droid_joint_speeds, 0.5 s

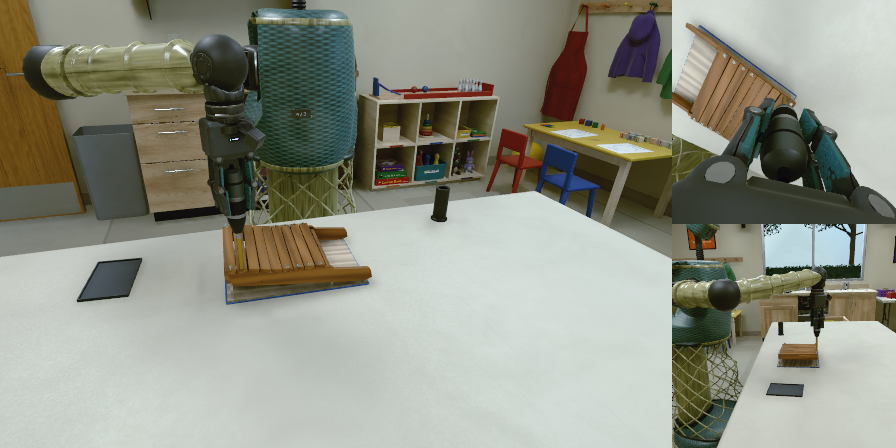R joints 94 39 93 99 94 95 -149, 766 -123 222, 0 1 -100, 49 -87 -1, 35. Torso joints 591. Base. Camera 1463 4 517, -89 8 -45, 8 100 2

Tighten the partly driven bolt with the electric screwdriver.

[0.00, 0.00, 0.00, 0.01, 0.00, 0.00, 0.01, 0.77, 0.000, 0.000, 0.000, 0.000]
